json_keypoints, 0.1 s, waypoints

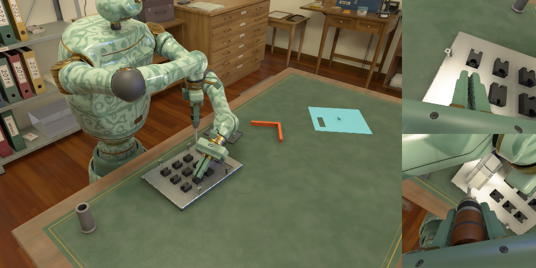R 454 -19 168, 0 0 -100, 58 -82 0, 38. L 550 -185 47, -14 -80 -58, -98 18 0, 6. Base. Camera 930 -903 775, -38 73 -57, 89 45 -1
{"right": {"points": [453.2, -19.4, 288.2, 437.2, 4.7, 168.2, 470.4, -42.5, 168.2]}, "left": {"points": [567.0, -89.5, 117.1, 537.1, -183.2, 47.1, 562.4, -187.7, 47.0]}, "base": [0.0, 0.0, 0.000]}

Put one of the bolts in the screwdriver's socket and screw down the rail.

{"right": {"points": [453.3, -19.9, 288.6, 440.5, 0.3, 168.6, 467.3, -39.1, 168.6]}, "left": {"points": [566.7, -89.4, 116.3, 535.8, -182.6, 45.9, 563.2, -187.5, 45.8]}, "base": [-0.1, -0.4, 0.001]}
